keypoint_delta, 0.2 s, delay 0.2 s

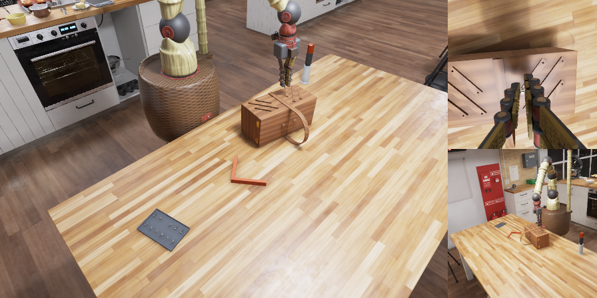R 238 609 1087, 6 100 5, 87 -8 49, 6. Base. Camera 1587, -2 67 74, 100 2 0

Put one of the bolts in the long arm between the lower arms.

R550509576506498472493502471 B500500500
